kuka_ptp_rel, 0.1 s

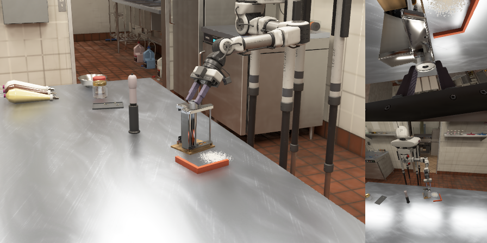R joints -99 90 94 95 104 48 -20, 709 468 194, 61 22 -76, -32 95 2, 38. Torso joints 671. Base. Camera 1357 2042 648, -34 -89 -30, -93 36 -1

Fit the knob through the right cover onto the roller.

PTP_REL {A1 1.39, A2 0.79, A3 0.13, A4 -1.32, A5 -1.42, A6 1.94, A7 0.63}
GRIP(27.9)
